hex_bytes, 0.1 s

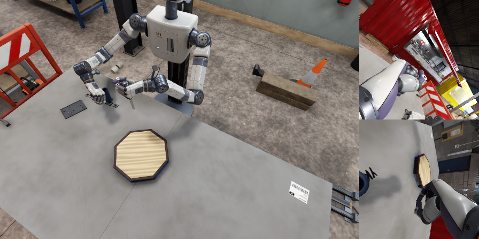R -457 913 678, -21 84 -50, 92 -1 -40, 0, tips 18 38 106, 19 51 108, 6 45 63, -10 43 56, -22 41 51. L -276 636 604, -95 -6 31, 30 11 95, 0, tips 36 -63 103, 20 -35 73, 5 -33 72, -9 -29 69, -21 -28 67. Base. Camera 1048, 4 84 54, 100 -5 0

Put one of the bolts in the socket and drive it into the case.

7E18797D87BB72E7A0FFF800800800800800800800800800800800800800800800800800800800800800FFF800800800800800800800800800800800800800800800800800800
